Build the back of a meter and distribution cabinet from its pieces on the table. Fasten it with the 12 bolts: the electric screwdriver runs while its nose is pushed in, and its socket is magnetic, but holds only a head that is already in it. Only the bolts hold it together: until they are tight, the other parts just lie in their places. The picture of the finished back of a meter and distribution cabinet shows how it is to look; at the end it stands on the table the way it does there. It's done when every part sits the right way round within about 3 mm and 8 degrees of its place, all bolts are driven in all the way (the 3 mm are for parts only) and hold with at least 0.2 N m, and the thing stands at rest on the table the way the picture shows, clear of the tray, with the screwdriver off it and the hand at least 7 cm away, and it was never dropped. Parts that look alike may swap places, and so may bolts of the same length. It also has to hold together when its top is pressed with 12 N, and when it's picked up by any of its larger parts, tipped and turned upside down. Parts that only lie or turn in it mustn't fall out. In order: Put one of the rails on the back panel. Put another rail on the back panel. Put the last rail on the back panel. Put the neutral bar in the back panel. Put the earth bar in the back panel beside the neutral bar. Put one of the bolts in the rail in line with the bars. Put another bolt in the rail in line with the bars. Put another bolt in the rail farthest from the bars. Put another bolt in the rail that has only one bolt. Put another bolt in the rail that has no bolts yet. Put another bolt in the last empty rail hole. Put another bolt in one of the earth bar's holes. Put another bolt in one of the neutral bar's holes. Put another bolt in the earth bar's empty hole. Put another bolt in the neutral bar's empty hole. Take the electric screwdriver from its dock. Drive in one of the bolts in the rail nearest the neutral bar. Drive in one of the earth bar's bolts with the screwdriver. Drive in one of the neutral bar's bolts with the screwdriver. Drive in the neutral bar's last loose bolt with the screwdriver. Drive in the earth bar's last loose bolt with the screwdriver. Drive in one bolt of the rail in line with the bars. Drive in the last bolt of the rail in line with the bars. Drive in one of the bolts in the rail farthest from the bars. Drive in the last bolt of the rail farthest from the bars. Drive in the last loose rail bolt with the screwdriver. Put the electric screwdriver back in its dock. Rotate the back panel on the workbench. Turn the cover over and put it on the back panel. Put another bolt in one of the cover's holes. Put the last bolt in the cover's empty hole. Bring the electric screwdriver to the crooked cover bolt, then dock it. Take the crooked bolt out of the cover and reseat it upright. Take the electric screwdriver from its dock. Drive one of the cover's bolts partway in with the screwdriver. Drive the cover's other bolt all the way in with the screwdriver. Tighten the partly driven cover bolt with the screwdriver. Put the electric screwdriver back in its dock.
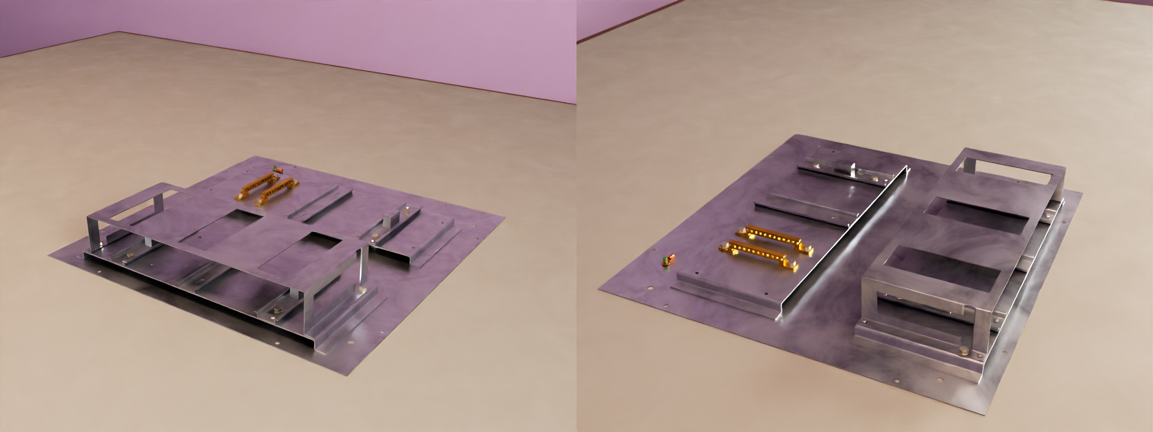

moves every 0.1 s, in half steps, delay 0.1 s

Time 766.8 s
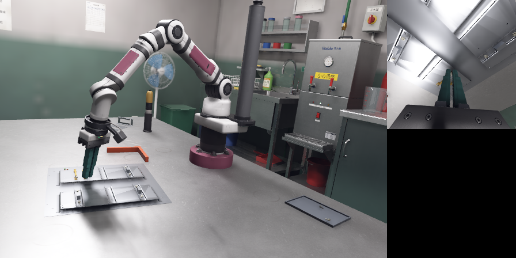C513 R427589453481598510450499413004

R500504502
R500504500
R500504500
hold
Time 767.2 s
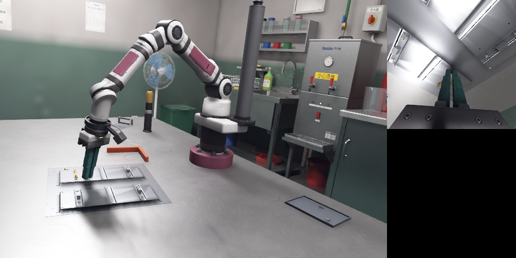C513 R427590453481598510450499413004

R500502500
R502502500
hold
hold
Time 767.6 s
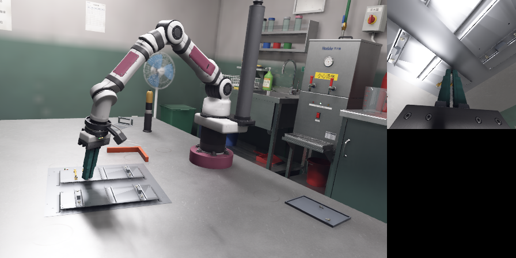C513 R427590453481598510450499413004

R500502502
hold
hold
R500502500
hold
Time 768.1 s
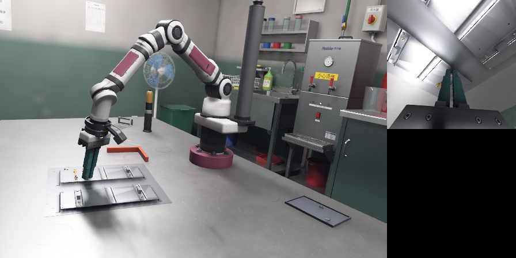C513 R427590453481598509450499413004

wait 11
R500502498
R502502498
R502502500
hold
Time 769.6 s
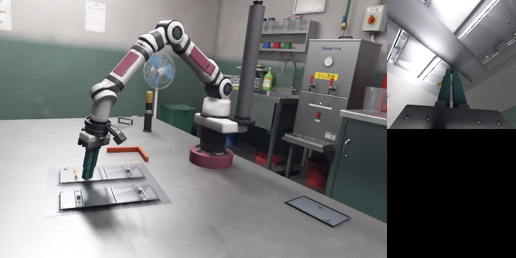C513 R427590453481598510450499413004

R502502502
R500502502
R500502502500500498500
R500502500
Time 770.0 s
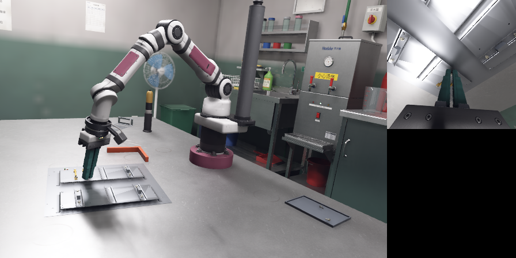C513 R427590453481598509450499413004

hold
hold
R502502500
hold
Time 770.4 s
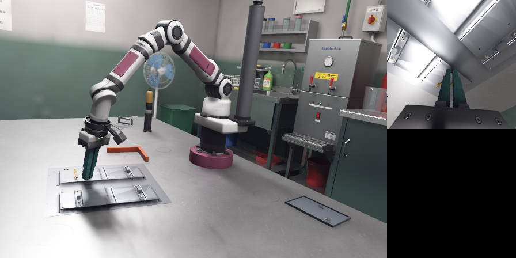C513 R427590453482598509450499413004

hold
hold
R500502500
hold
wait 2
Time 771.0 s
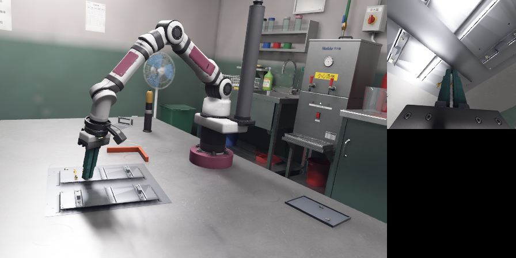C513 R427590453482598509450499413004

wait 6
R500502500500500500509
hold
R500500500
hold
hold
R500500500500500500509
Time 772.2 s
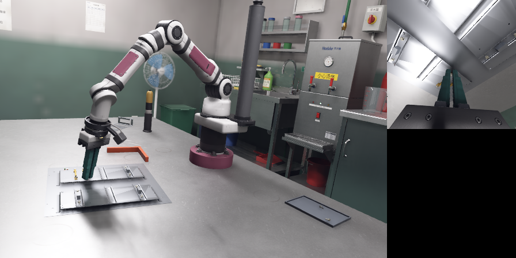C513 R427590453482598509450499413005

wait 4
R500500500500500500514
R500500500500500500508
R500500500500500500497
hold
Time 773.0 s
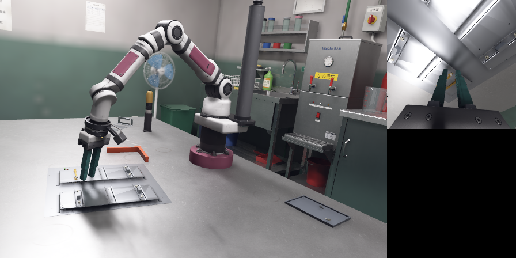C513 R427590453482598510450499413019

hold
R500500500500500500497
hold
hold
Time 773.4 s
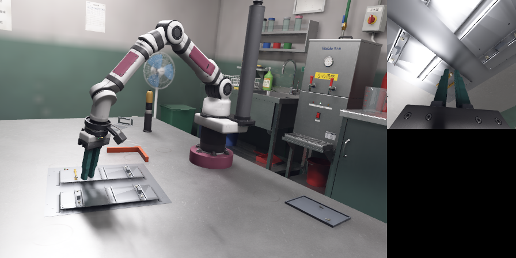C513 R427590453482598510450499413013

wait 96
R500498500
R500494500
R500488500
R502480500
R504472504500502500500
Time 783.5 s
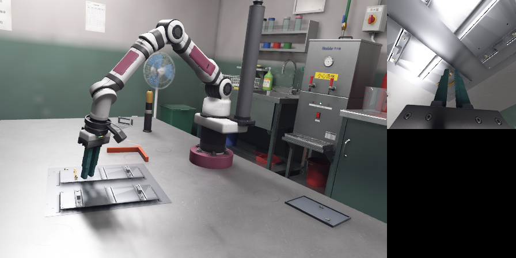C513 R427589453481598509450499413013

R503466516500506500500
R504466532502508500500
R506468555504514500500
R507470573506520500500
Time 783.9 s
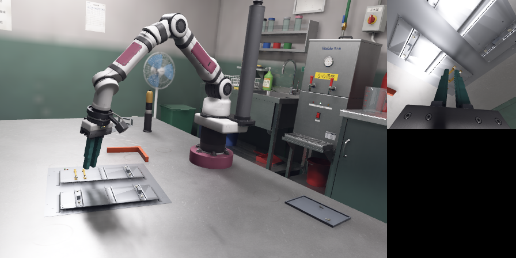C513 R427582457482598510447499415013

R506474585506522500500
R505476593506524502505
R507474597508526503500
R505472595508526501506
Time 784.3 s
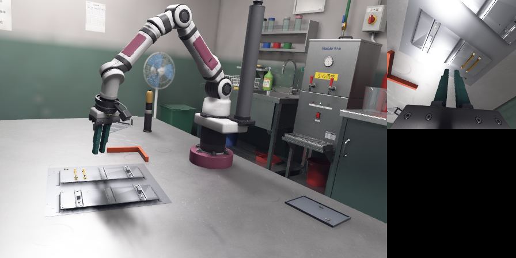C513 R429576474482597516434500425013

R507472599508526501500
R508474603508526501506
R509474601508526501500
R511474595508526501506
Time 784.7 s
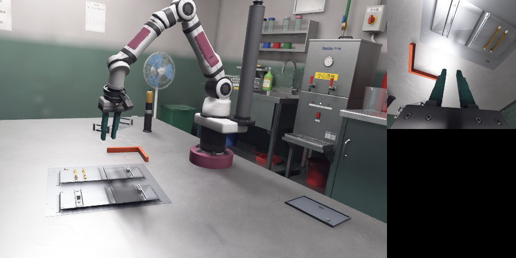C513 R431569496485596522421502438025

R509476593508526501500
R507478595510526501505
R505476595510526501500
R507476595508524501506
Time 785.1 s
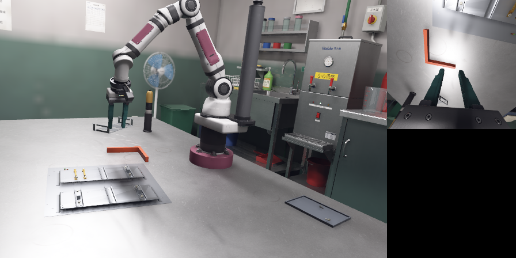C513 R433564517489595529411504455036

R507476595508524503500
R509476595510526503506
R507476595510526501500
R505478595508526501505
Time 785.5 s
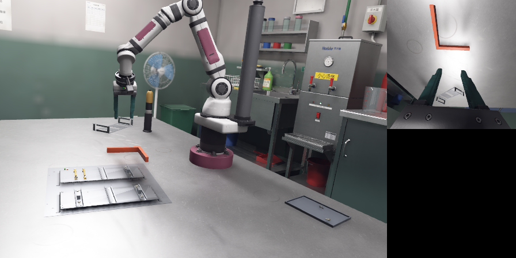C513 R435559537494594534404504472048

R509480595508526501500
R511480595508526501504
R511478595510524503500
R509480595510524503500
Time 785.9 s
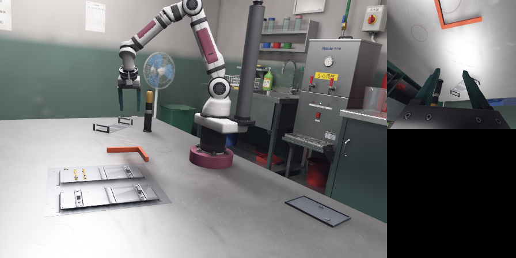C513 R437554557501592538400504491057

R507482597508526501500
R509482599508526501500
R509480601510526501500
R508480603510526501504
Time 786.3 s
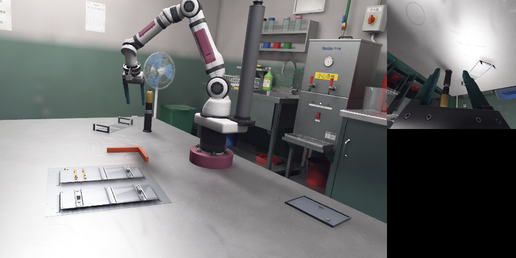C513 R440550578507591542401503510057

R510480603508526503500
R513482601508528503500
R513486599510526501497
R511490593510524501500
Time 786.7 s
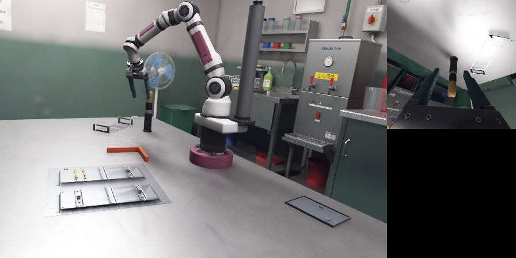C513 R442546600515589543405501531061

R506500577508518501500
R504510558506512500500
R503516538504508500500
R502518524
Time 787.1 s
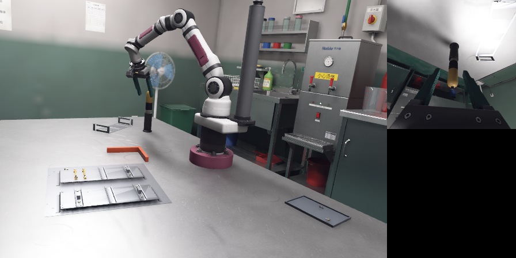C513 R445546616521587544410500544058

R503514514
R502506506
hold
hold
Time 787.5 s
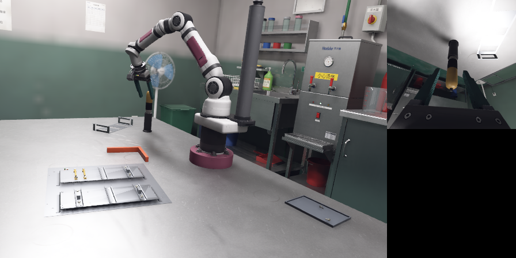C513 R445549620522587544411499545058

hold
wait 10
R500504502
R502510506
R505518510
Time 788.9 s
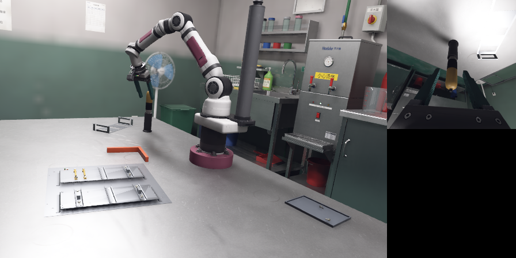C513 R445549620522587545411499545058

R507526515
R508534521
R510542525
R508542523
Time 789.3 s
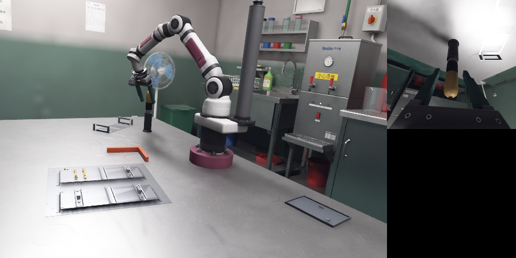C513 R447556624522587545411499545058

R508538521500498502500
R509532519
R505526514
R503516510
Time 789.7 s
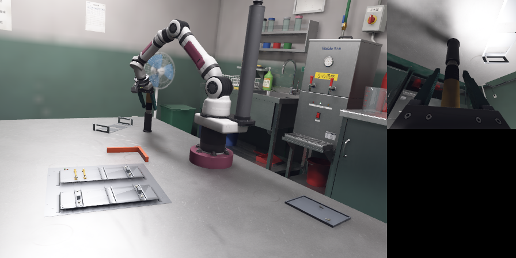C513 R449564628521587544411499545058

R504510506
hold
R500502502
hold
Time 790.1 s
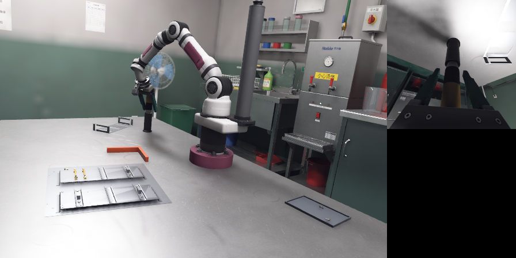C513 R449566629521587545411499545058

R500500500500500500460
R500500500500500500460
R500500500500500500460
R500500500500500500460
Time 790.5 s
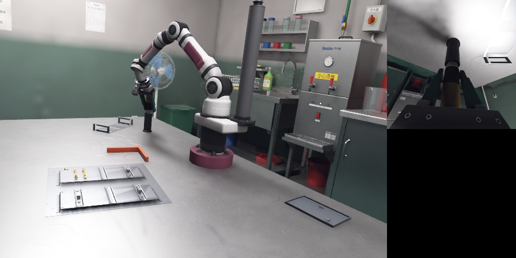C513 R449566629521587545410498545034

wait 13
R500496500
R500488500
R500472500
R500458500
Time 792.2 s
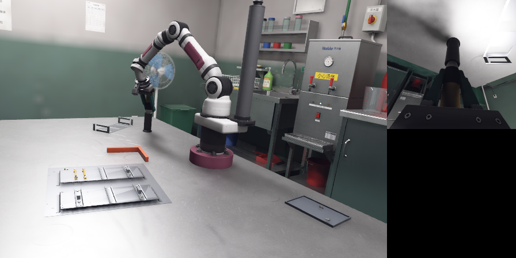C513 R449565629521587545410498545033

R500446500
R500438500
R500436500
R500436500
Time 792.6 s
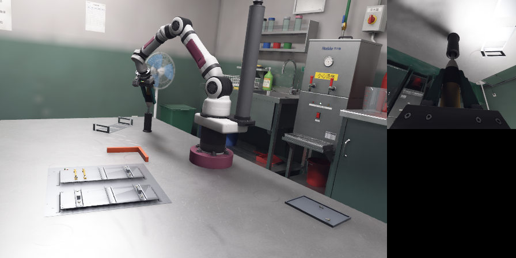C513 R449556629520587544410498544033

R500438500
R500438500
R501446490
R500458474
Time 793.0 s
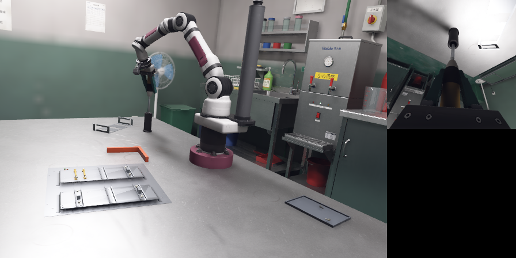C513 R449541629520587544410498544033

R500474452
R501490430
R502502414
R501508404
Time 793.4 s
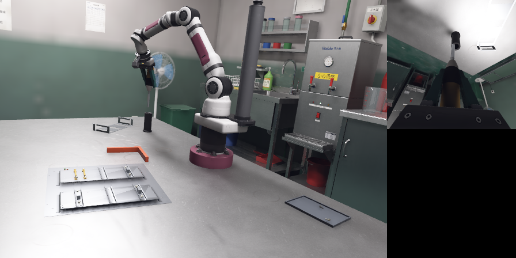C513 R449535619520587545410498544033

R501512400
R503514400
R504514398
R502514398
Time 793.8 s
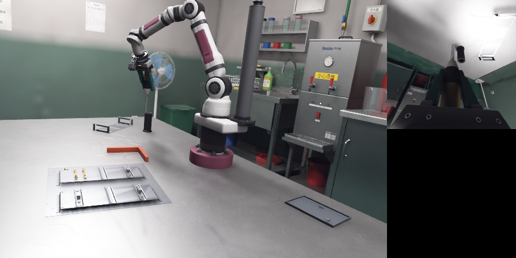C513 R450536601520587546410498544033

R502516398
R503516400
R503516400
R504516398
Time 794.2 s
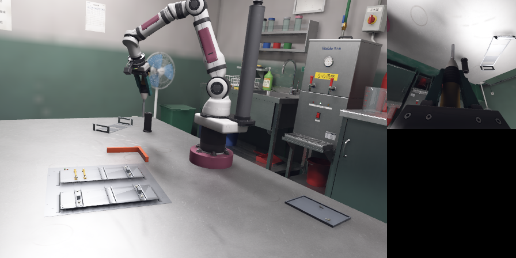C513 R450540576521586546410498544033

R504518398
R504518398
R501518400
R503518400
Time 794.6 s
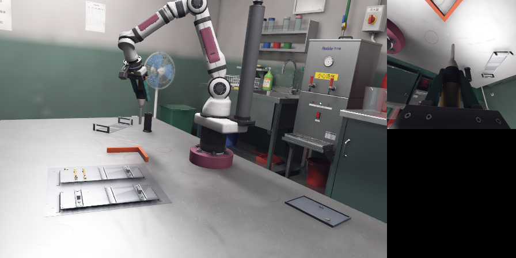C513 R451543555521586546410498544033

R504520398
R502520398496502500500
R502520398
R503520400
